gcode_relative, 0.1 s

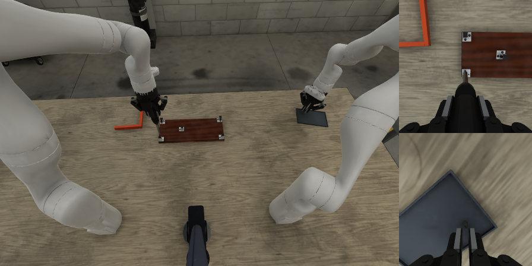R 533 -582 42, 0 0 -100, 79 61 0, 8. L 415 151 208, 5 0 -100, 0 -100 0, 28. Camera -90 -4 813, 55 -3 -84, -5 -100 0

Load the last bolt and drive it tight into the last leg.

T1 G91 G1 X0.0 Y0.0 Z0.0 A0.0 B0.0 C0.3 S8.8
T2 G91 G1 X0.0 Y0.0 Z0.0 A0.0 B0.0 C0.0 S0.4
